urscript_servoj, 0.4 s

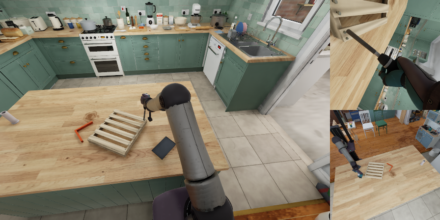R joints -14 55 3 80 16 -19 -92, 777 158 165, 76 -45 -48, 45 89 -11, 0, tips 35 64 102, 20 38 68, 5 37 68, -9 33 63, -22 31 60. Torso joints 679. Base. Camera 24 144 807, 70 -9 -71, -13 -99 0
servoj([-0.2402, 0.9520, 0.0556, 1.3958, 0.2710, -0.3241, -1.6116])
rq_move(255)
set_thumb([0.035, 0.064, 0.102])
set_index([0.020, 0.038, 0.068])
set_middle([0.005, 0.037, 0.068])
set_ring([-0.009, 0.033, 0.063])
set_little([-0.022, 0.031, 0.060])
set_torso([0.679])
set_base([0.000, 0.000, 0.0000])

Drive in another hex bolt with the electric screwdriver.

servoj([-0.4596, 0.8875, -0.0624, 1.6297, 0.4179, -0.7244, -1.7514])
set_thumb([0.034, 0.065, 0.102])
set_index([0.021, 0.047, 0.058])
set_middle([0.006, 0.045, 0.056])
set_ring([-0.010, 0.043, 0.053])
set_little([-0.022, 0.040, 0.048])
set_base([0.000, 0.000, -0.0001])
